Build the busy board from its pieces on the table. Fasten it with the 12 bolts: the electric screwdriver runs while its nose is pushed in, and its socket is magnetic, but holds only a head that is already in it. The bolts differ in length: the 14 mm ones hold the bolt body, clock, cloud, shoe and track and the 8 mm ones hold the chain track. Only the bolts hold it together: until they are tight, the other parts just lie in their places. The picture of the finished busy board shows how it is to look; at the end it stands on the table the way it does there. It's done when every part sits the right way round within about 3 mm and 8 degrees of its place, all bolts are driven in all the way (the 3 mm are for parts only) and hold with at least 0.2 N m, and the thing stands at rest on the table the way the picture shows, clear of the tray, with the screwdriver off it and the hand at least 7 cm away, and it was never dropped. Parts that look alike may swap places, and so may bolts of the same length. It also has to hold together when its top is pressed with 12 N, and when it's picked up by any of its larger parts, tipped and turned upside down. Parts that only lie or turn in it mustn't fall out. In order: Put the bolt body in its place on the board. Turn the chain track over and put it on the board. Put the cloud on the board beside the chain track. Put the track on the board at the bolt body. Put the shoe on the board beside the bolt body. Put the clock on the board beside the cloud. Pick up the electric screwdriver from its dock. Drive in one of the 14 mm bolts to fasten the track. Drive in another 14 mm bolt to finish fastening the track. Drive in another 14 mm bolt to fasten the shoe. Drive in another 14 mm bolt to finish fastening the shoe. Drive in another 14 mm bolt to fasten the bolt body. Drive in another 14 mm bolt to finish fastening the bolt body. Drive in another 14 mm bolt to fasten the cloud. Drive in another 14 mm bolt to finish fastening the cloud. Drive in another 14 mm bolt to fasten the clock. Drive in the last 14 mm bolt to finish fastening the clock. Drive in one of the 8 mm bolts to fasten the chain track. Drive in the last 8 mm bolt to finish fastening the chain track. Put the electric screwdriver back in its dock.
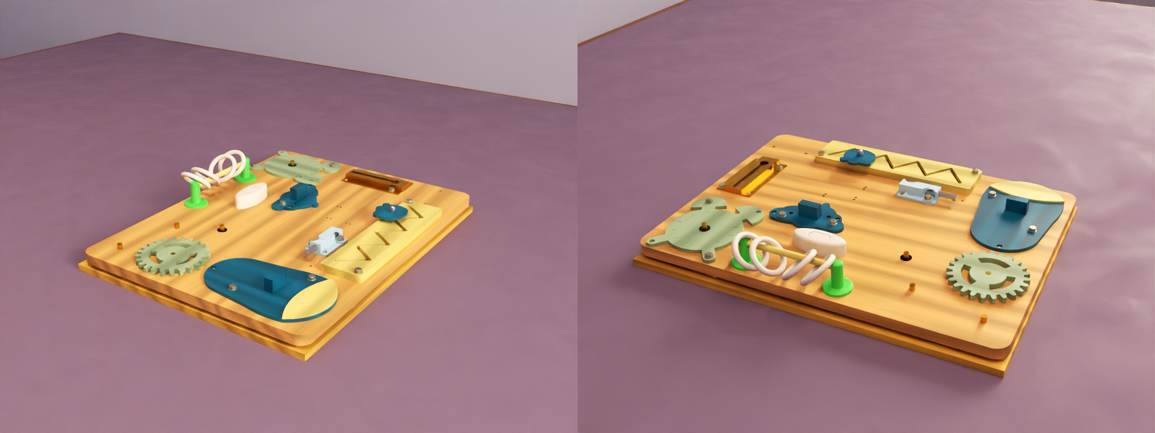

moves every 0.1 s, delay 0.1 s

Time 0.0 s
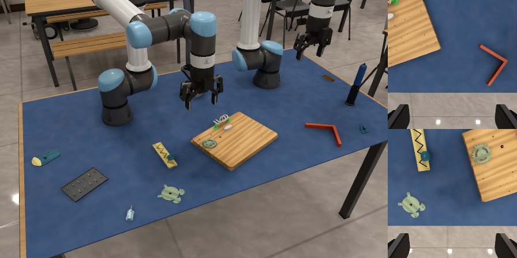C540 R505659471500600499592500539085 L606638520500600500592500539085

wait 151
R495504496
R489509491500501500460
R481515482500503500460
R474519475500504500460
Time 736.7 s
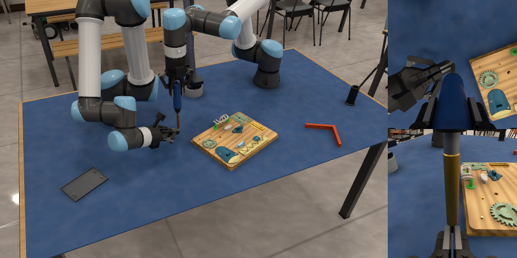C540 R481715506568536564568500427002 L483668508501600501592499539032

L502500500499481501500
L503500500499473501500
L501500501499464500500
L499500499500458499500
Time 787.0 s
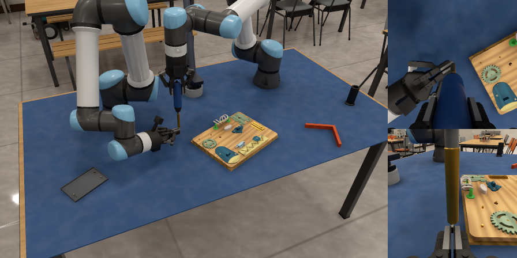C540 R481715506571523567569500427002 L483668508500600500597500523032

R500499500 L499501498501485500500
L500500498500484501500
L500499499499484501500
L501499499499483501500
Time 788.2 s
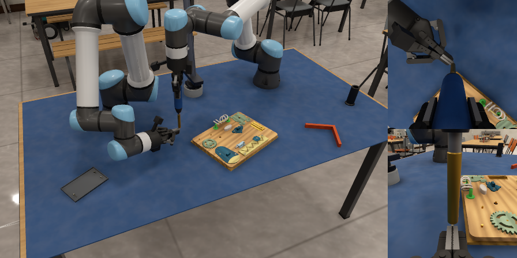C540 R481715506571523567569500427000 L484668507501600502502498600032

L500499499498470501500
L499499499498496501500
L498499499498518501500
L498499499498527501500
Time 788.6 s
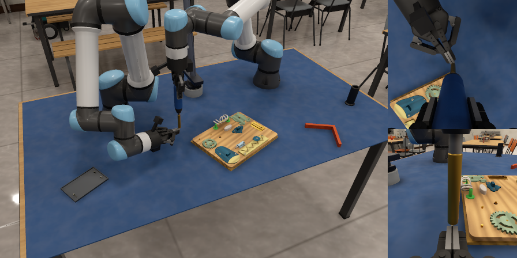C540 R481715506571523567569500427000 L484668507501600503477498597032

L499499500498529502500
L499499500498528502500
L499499500498525502500
R500500500 L500499500500498500500
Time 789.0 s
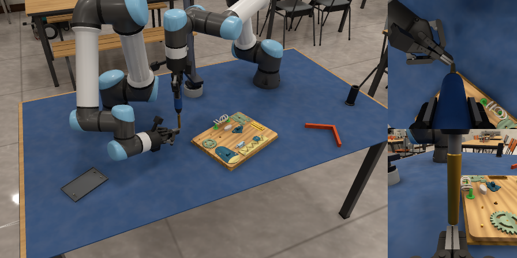C540 R481715506571523567569500427000 L484669508501600502521498598032

hold
hold
hold
hold
hold
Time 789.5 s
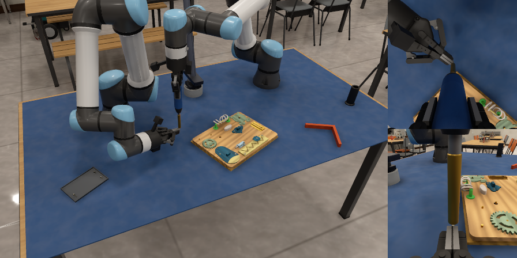C540 R481715506571523567569500427000 L484668507501600502511498599032

hold
hold
hold
R500500500500500500516
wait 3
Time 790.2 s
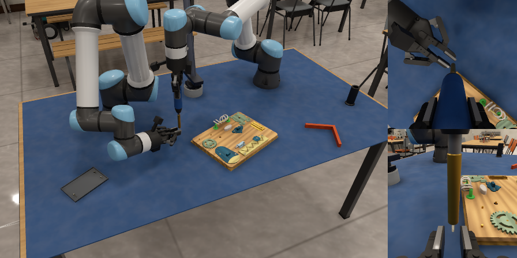C540 R481715506571523567569500427016 L484668507501600502511498599032

R498499498 L500498500
R495498495 L500495500
R491496490 L500492500
R486496486 L500491500
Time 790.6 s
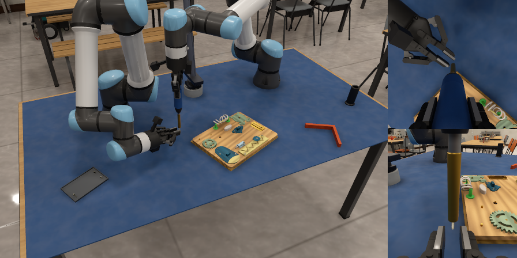C540 R480714505571523567569500427016 L484668507501600502511498599032

R486496486 L499492500
R489496489
R493498493
hold
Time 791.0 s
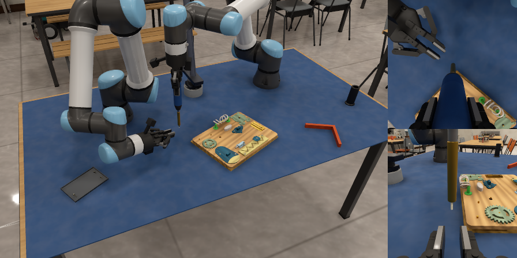C540 R475712500571523567569500427016 L484665507501600502511498599032

R499500499
hold
hold
hold
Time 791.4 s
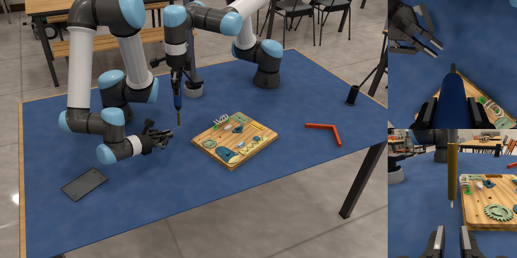C540 R474712499571523567569500427016 L484665507501600502511498599032

hold
hold
hold
hold
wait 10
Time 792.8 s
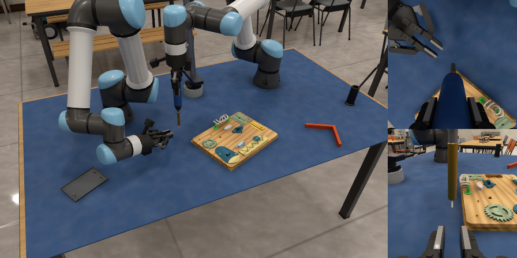C540 R474712499571523567569500427016 L484665507501600502511498599032

hold
hold
hold
hold
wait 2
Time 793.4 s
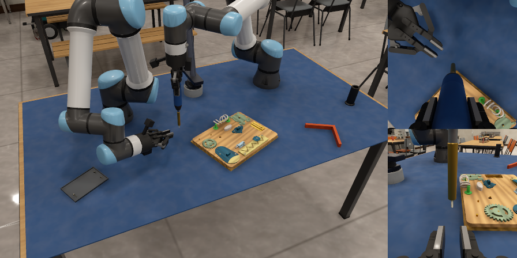C540 R474712499571523567569500427016 L484665507501600502511498599032

hold
hold
hold
hold
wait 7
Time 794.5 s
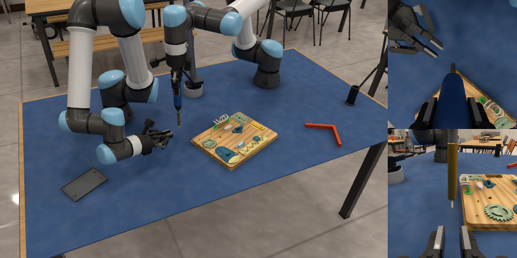C540 R474712499571523567569500427016 L484665507501600502511498599032

hold
hold
hold
hold
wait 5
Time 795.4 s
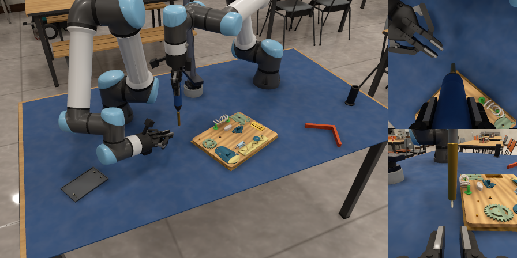C540 R474712499571523567569500427016 L484665507501600502511498599032

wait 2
R496498496 L501495501
R491496491500500500493 L504489504
R487488487498498500500 L514489511500497500500
R485478484495496500500 L528494520500494500500
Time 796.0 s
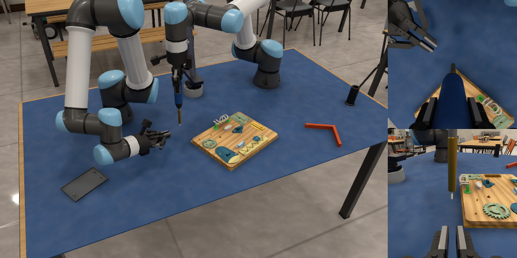C540 R471711496571523567569500427008 L485662509501600502511498599032

R483476482491493499500 L536499527500492500500
R482482483488490499500 L539501530499491500500
R481488484486488499500 L541504529500491500500
R479492484486488498500 L540505528500491500500
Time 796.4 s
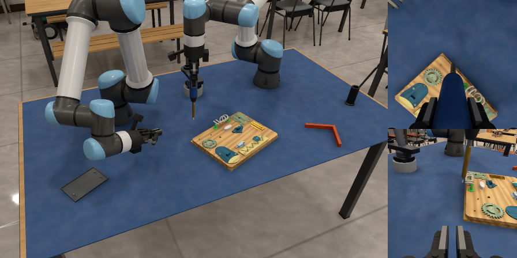C540 R463702489563534570577489437008 L501663520500600501498499600032

R477495483485488498500 L540506529500490499500
R478497483485488499500 L538504529500490499500
R478499482486487499500 L540505530500490500500
R477500481486487499500 L541507530500490500500
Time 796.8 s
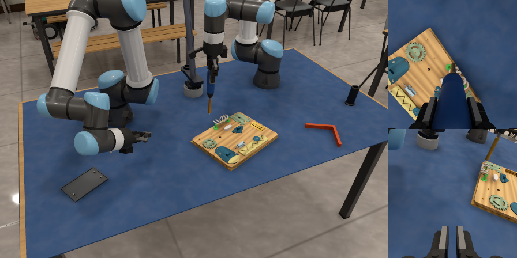C540 R453700482551548571586475455008 L519666532499600501483499599032

R476502481485488499500 L540510529500490499500
R476505483485488500500 L539512527500490499500
R476507482485488500500 L534515524500492499500
R476507481485488499500 L527517520500494499500
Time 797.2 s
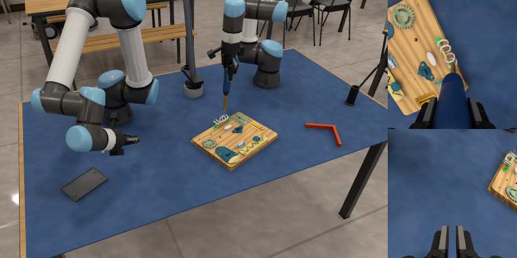C540 R442701474539563567592467478008 L537671544499600500468500595032

R476507481485488499500 L517516512501496499500
R476506481484488500500 L508513505
R477507481484488500500 L503509501
R478508481485488499500 L500506500
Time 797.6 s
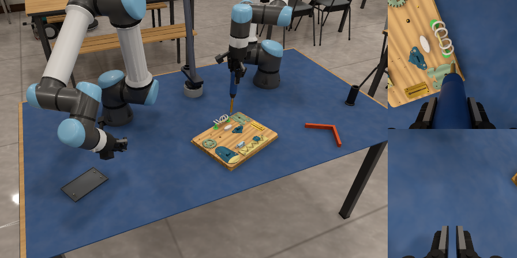C540 R432703466529577557593463502008 L543678549500600501464499593032

R478508481485488499500
R478508482484488500500 L500500500
R479508482484488500500 L500499500
R480508481485488499500
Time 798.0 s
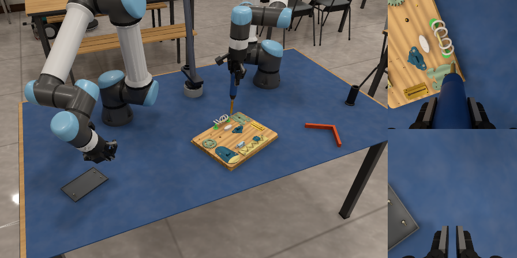C540 R422707458521588543590465526008 L543679549500600501464499593032

R479508481485488499500
R479508482484489499500
R479508483484489499500
R479509483485488500500
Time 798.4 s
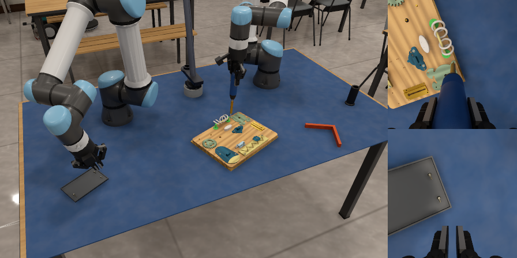C540 R412710450517595526583472548008 L543679549500600501464499593032

R479509482484488500500
R478509482484488499500
R479509482484488499500
R480511483484489499500
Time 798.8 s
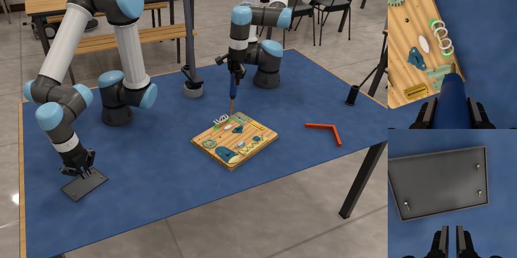C540 R402714442514599507572484567008 L543679549500600501464499593032

R481514484486490499500
R482518485487490500500
R487517488491493500500
R493515493495497500500
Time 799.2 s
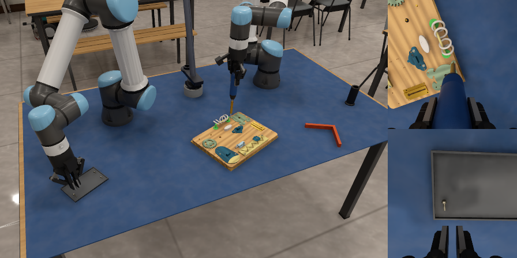C540 R394720436515598491561498579008 L543679549500600501464499593032

R498511496
R500507499499500500500
R500503500
hold
